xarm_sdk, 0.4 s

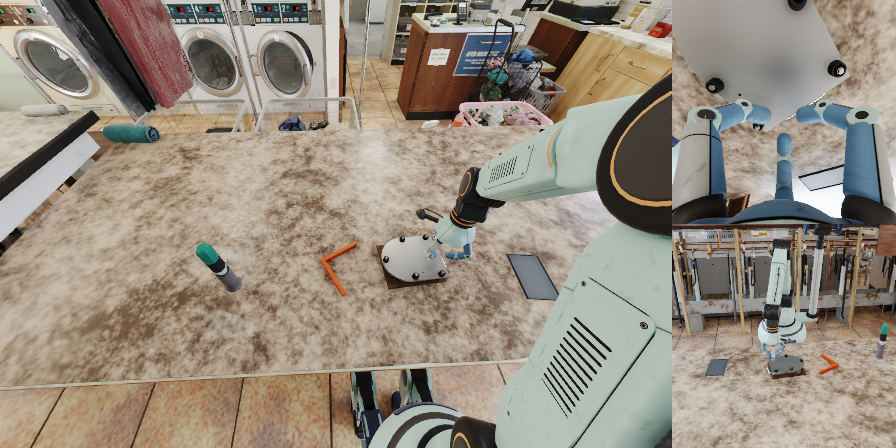R 382 -107 76, -1 1 -100, 42 -91 -1, 32, tips 0 -24 133, 20 12 133, -21 12 133. Base. Camera 57 207 639, 62 -3 -78, -4 -100 0
arm.set_servo_cartesian([382.0, -107.2, 76.3, -179.6, 0.2, 25.0])
arm.set_gripper_position(189)
arm.move_thumb(0.0, -23.9, 132.6)
arm.move_index(20.4, 11.7, 132.9)
arm.move_middle(-20.6, 12.3, 132.7)
base.move(0.0, 0.0, 0.0)

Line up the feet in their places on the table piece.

arm.set_servo_cartesian([338.1, -110.2, 76.3, -179.5, 0.2, 21.8])
arm.set_gripper_position(190)
arm.move_thumb(0.0, -24.0, 132.6)
arm.move_index(20.6, 11.9, 133.0)
arm.move_middle(-20.7, 12.4, 132.6)
base.move(0.0, -0.2, 0.0)
